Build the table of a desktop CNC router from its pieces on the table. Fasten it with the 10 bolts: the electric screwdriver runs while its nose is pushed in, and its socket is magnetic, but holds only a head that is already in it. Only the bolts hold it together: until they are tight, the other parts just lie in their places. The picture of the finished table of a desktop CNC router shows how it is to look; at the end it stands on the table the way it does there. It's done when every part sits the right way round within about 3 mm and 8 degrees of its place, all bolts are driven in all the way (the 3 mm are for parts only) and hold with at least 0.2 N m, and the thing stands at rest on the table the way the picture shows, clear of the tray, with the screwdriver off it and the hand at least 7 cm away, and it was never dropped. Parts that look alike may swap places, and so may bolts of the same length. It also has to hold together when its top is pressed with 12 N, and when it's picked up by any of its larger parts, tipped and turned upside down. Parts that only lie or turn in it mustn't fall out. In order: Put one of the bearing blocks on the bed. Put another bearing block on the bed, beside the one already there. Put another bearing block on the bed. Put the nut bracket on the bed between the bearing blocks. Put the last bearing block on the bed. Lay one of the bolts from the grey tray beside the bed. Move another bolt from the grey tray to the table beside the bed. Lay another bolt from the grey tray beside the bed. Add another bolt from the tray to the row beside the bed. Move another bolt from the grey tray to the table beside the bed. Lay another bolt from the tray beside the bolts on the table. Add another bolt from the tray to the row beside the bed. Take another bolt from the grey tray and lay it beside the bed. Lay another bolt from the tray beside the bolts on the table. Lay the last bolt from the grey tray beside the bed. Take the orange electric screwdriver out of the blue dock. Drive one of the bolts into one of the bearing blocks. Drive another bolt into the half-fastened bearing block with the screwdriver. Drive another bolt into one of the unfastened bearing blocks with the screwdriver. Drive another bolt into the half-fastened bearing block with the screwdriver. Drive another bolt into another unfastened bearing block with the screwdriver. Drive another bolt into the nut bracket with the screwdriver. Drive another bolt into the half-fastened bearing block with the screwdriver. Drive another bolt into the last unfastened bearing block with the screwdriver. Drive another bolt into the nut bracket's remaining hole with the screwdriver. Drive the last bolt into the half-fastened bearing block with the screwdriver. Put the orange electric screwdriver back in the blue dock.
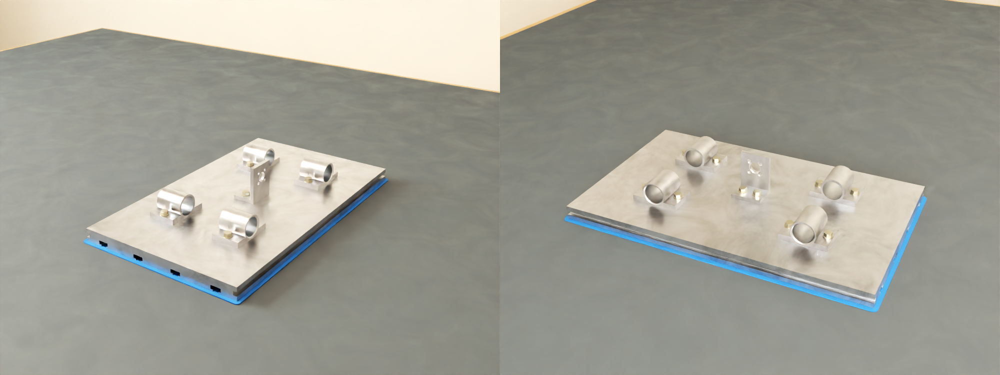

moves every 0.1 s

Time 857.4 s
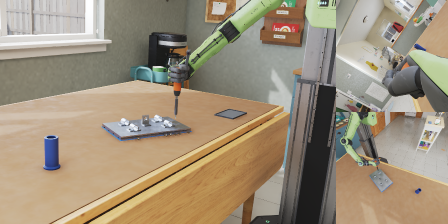C514 R522559618549496413413501451000t535564602i520538568m505537567r491534561e571522703

Rm501509490
R501499499
Rr499508493
hold
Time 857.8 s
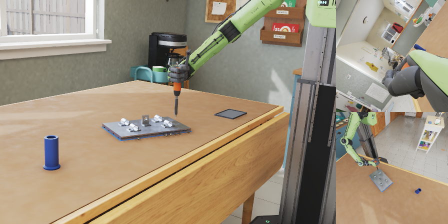C514 R522559618548496413412501452000t535564602i520538568m506537567r491534561e571522703

hold
hold
Rm500509490
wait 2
R499501499
R494505498500503501500
R490508496501506501500
R491509495501506500500
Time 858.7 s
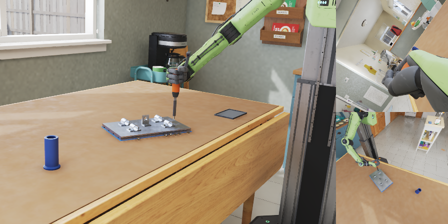C514 R520561617544496410410501456000t535564602i520538568m506537567r490534561e572524701

R494508496501505500500
R497507498
R499506499501502501500
R499504500501502501500
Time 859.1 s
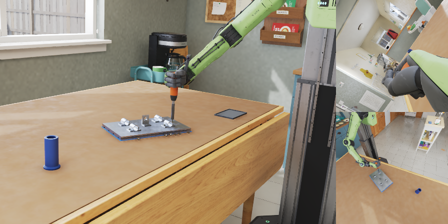C514 R518564616540497408408501460000t535564602i520538568m506537567r490534561e573527699

R499502500500502500500
R500502500
hold
R500500500501501501500m499509490
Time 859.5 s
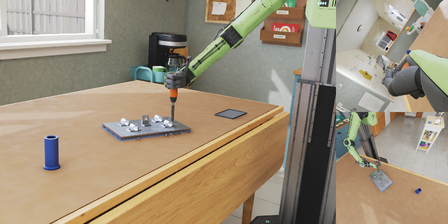C514 R518565616538496408408501462000t535564602i520538568m506537567r490534561e573528699

hold
hold
hold
Rm500509490
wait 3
Rm501509490r500508494
hold
R501499500
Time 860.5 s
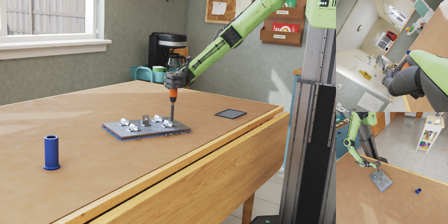C514 R517566616538497408407501462000t535564602i520538568m506537567r491534561e573528699

R503498500500500500500
R504498500500499500500
R503499501500499500500
R501499500500499500500
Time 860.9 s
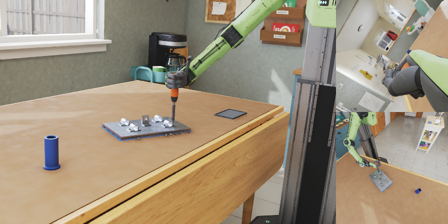C514 R519565616538496408408501461000t535564602i520538568m506537567r491534561e574527699

R500499500
hold
hold
hold
Rm500509490r499508493
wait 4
R499501499501501500500
R497502498
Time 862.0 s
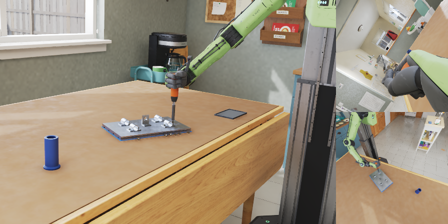C514 R518565616538496408408501462000t535564602i520538568m506537567r491534561e574527699

hold
hold
hold
Ri501509489m499509490r499508494
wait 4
Rm500509490
hold
Rm501509490
R500501500500500500500
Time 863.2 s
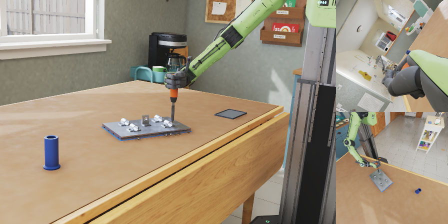C514 R518566616537496407407501463000t535564602i520538568m505537567r490534561e574528698

R500503499500501500500
hold
Rr500508493
hold
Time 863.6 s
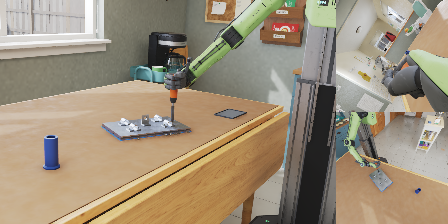C514 R518566616536496407407501464000t535564602i520538568m506537567r490534561e574528698

hold
hold
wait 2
R500501500
R500502500500501500500
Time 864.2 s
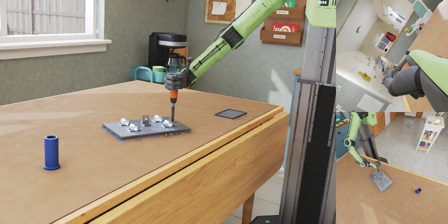C514 R518566616536496407407501464000t535564602i520538568m506537567r491534561e574528698

R500503499
R500504499500501500500
R500504499501502500500i502508489
R500503498
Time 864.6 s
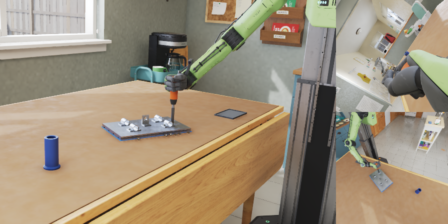C514 R517568616535496406406501465000t535564602i520538568m506537567r491534561e575530697

R501504498
R501505499500501499500
R500505499499501499500
Rr499508494
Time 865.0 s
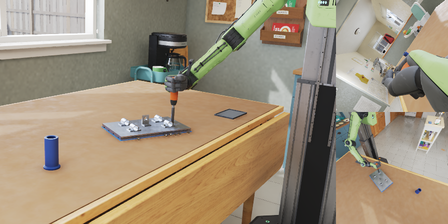C514 R517569615533497406406500467000t535564602i520538568m506537567r491534561e575530697

hold
R500504500
hold
Rm499509489
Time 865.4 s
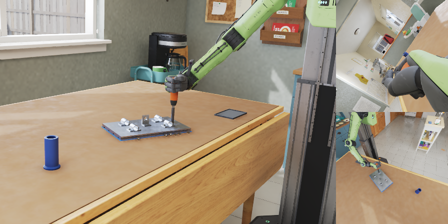C514 R517569615533498406406500467000t535564602i520538568m506537567r491534561e575530697

Ri501509489
R500504500
R500504500498501499500
hold
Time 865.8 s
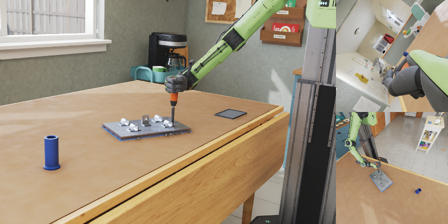C514 R518569615533498406406500467000t535564602i520538568m505537567r491534561e575531697

Rm500509490
R500504500
hold
hold
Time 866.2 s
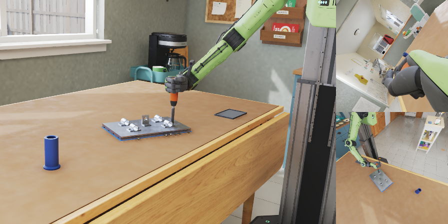C514 R517570615532498405405500468000t535564602i520538568m505537567r491534561e576531696

Ri501509489
hold
R500504500
hold
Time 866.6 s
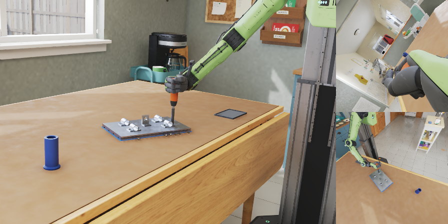C514 R517570615532498405405500468000t535564602i520538568m505537567r491534561e576531696

hold
R500504501
R500504501498501498500
hold
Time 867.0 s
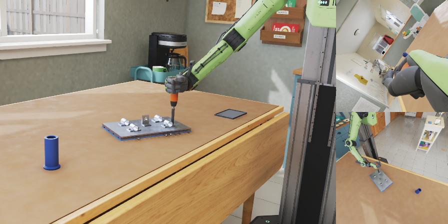C514 R517570615532498405405500468000t535564602i520538568m505537567r491534561e576531696

hold
hold
R500504500
Rm501509490
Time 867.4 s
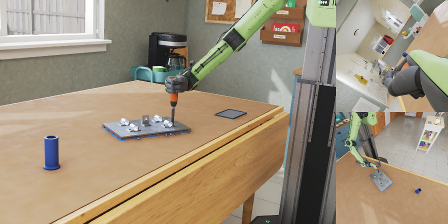C514 R517570615532498405405500468000t535564602i520538568m505537567r491534561e576531696

hold
hold
Rm500509490
R499503500
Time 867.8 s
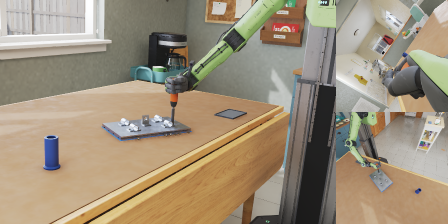C514 R517570615532498405405500468000t535564602i520538568m506537567r491534561e576531696

R499504500
hold
hold
hold
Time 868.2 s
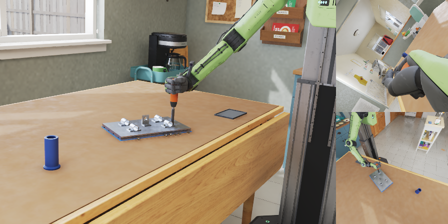C514 R517570615531498405405500469000t535564602i520538567m506537567r491534561e576531696

hold
hold
hold
hold
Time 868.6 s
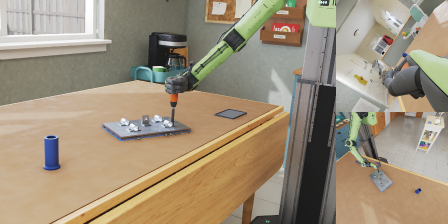C514 R517570615531498405405500469000t535564602i520538568m506537567r491534561e576531696

Rm499509490
hold
hold
hold
hold
Rm500509490
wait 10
Rr499508493
hold
hold
hold
hold
hold
Rm501509490
hold
hold
Rm500509490r500508493
hold
hold
Ri500509489
hold
hold
hold
hold
Ri501509489m499509490
hold
R500502500r499508494
R500501501
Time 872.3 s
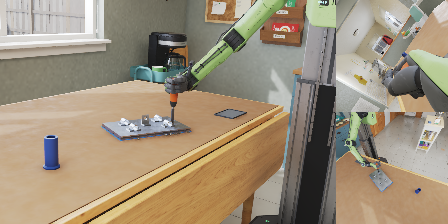C514 R517570615531498405405500469000t535564602i520538568m505537567r491534561e576531696

R500499502499499498500i502509489m500509490
R500497502499498499500
R500495502498498499500
R500492501498497499500
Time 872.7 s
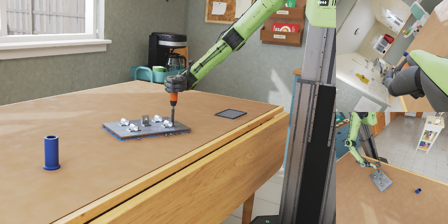C514 R517569616534496406406501466000t535564602i520538568m505537567r490534562e575530697

R501489500500497500500
R503488501501496500500r499508493
R504488502500495500500
R505487502500494500500
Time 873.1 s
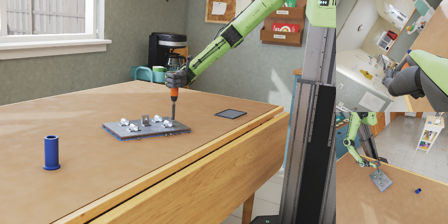C514 R518564616540495408408501460000t535564602i520538568m505537567r490534561e573527699

R506486502501493500500
R507484503501492500500
R505489497501495502500m501509490r500508493
R502497489503501504500
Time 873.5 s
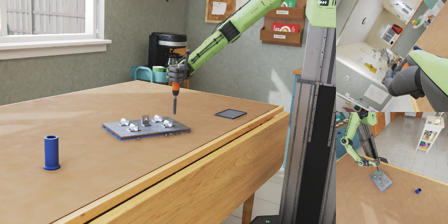C514 R521559616546497411411500453000t535564602i520538568m506537567r491534561e571522702

R501503480505504506500
R501505475506506507500
R501504470507508509500
R501502467509509510500
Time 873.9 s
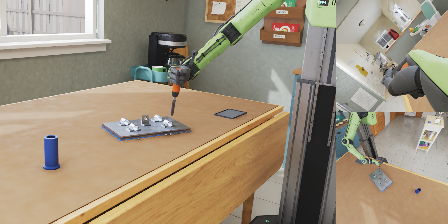C514 R521561605537510408408493462000t535564602i520538568m506537567r491534561e573525701

R503501466511509511500
R505500467512509511500m500509490
R506498469513509511500
R507496472514508511500
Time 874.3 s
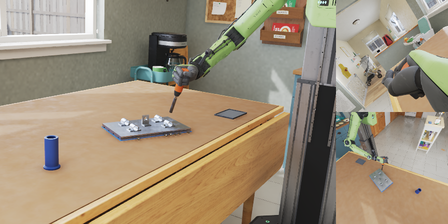C514 R523562591521530407405483473000t535564602i520538568m506537567r491534561e576529699

R510495476515507510500m499509489
R512492479516507509500
R513490483516506508500r499508493
R514489488516505508500i501509489
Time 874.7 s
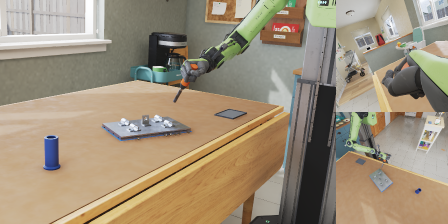C514 R527560584508549413406476478000t535564602i520538568m505537567r491534561e580533696

R515489492515504507500
R515490495514503505500
R514491498512502504500
R514492500511501504500m500509490
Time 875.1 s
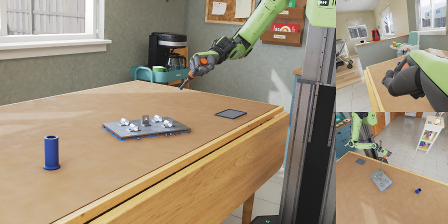C514 R534556581498567426407472477000t535564602i520538568m505537567r490534561e583537693

R512493501510501503500
R511494502509501502500
R508496503506500501500
hold
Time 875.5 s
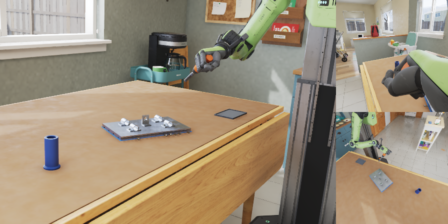C514 R537554582495574433408471475000t535564602i520538568m505537567r490534561e584539691

R501500501501500500500
Rm501509490
hold
hold
R501502501
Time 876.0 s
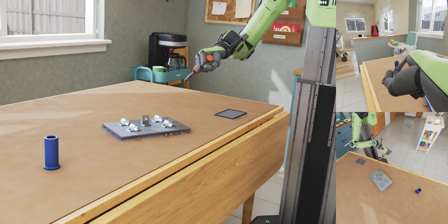C514 R537554582495574433407471475000t535564602i520538568m506537567r490534561e585539691

R501509501e499510501
R501518501e499520501
R501523500e498526501
R500523500r500508493e499525501
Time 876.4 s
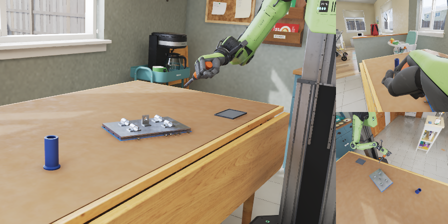C514 R537560582495574433407471475000t535564602i520538568m506537567r490534561e585545691

R501520501m500509489e499522501
R501512501
hold
hold
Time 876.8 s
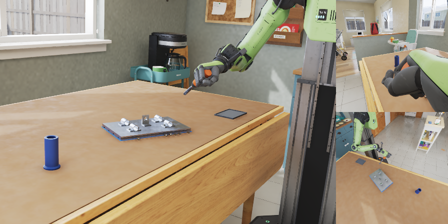C514 R537567583495574433407471475000t535564602i520538568m506537567r491534561e584551691

Rm499509490
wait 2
Rr499508493
R501500500
hold
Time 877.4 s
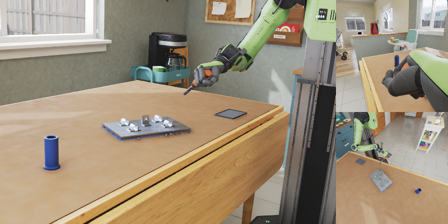C514 R537567582495574433407471475000t535564602i520538568m505537567r490534561e585551691

R503503502502500501500
R506509504504499501500m500509490
R508516505506498502500
R509522505508497502500
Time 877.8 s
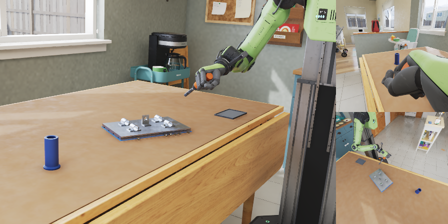C514 R539571584495577436408471472000t535564602i520538568m505537567r490534561e587552691

R507528502509496504500
R503533497510495505500m501509489
R500536491509496505500i501508489
R499538486508497503500
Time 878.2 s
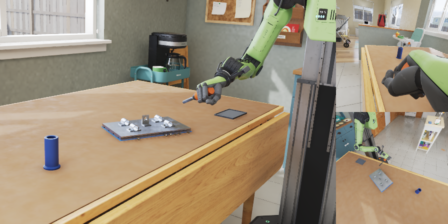C514 R540583584494583445412470464000t535564602i520538568m506537567r490534561e596558686

R502539485507497501500
R507537487507498499500
R511533490507499497500
R514528493506499497500
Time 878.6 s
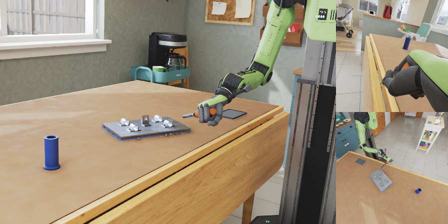C514 R543602578496589454413474458000t535564602i520538568m506537567r490534561e604563674

R515524495505499497500m500509490
R515520497504499496500
R514517498504499496500
R513514498503499497500
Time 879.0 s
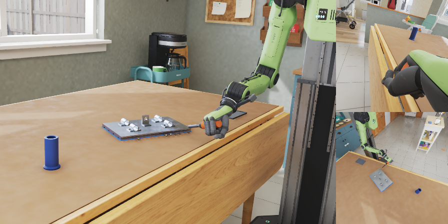C514 R549610576501591459413481455000t535564602i520538568m506537567r490534561e609565670

R509510498502499498500
R504504500
R500500500501500500500
Rm499509490
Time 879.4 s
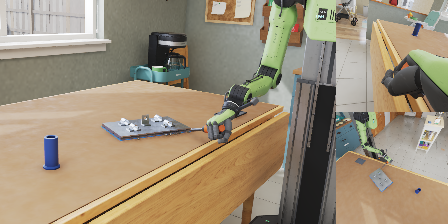C514 R552614576503592461413484454000t535564602i520538568m506537567r490534561e611565669

hold
R500499501
hold
hold
hold
hold
Rm500509489
hold
Rr500508493
Rm501509490
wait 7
Rm500509489
hold
hold
hold
Rm499509490
Rr499508493
hold
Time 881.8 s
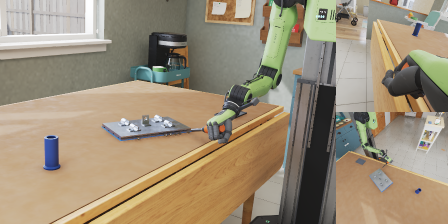C514 R552614576504592461413484454000t535564602i520538568m505537567r490534561e611565669

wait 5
Rm500509489
hold
hold
Rm501509490
R499497501499501501500i502508489
R498495501497501501500
R498494501496501501500
R498494501496501501500
